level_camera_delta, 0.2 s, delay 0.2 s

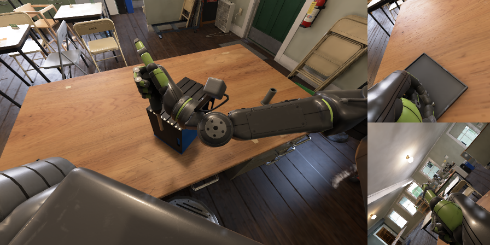R -133 178 246, -99 -11 -2, -1 -16 99, 0, tips 64 95 80, 22 34 63, 6 32 58, -12 29 54, -28 42 70. L -602 608 108, 20 98 5, 63 -9 -77, 0, tips 18 -39 106, 19 -52 108, 6 -44 67, -10 -42 60, -22 -41 54. Base. Camera 609, 0 80 59, 100 0 0

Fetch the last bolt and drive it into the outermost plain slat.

R500500500500500500500t500500500i500502499m500504498r500503496l500500498 L500481500500500500501t500497499i500502498m500500500r500501500l500500500 B500500500
